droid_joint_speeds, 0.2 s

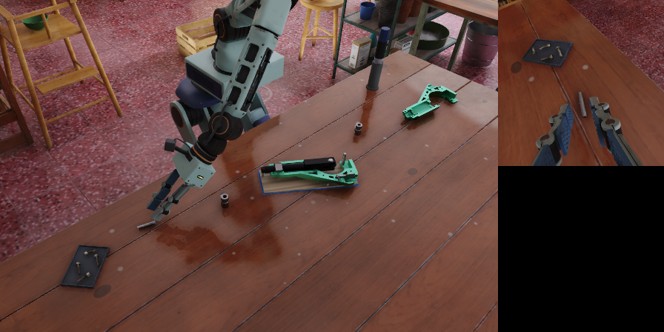R joints 13 50 -38 107 -50 19 117, 329 -509 53, -19 -68 -70, -96 27 0, 28. Torso joints 280. Base. Camera 1043 -822 880, -56 49 -68, 66 75 0

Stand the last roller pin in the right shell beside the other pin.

[0.00, 0.02, 0.00, 0.00, 0.00, -0.01, 0.01, 0.87, 0.000, 0.000, 0.000, 0.00]
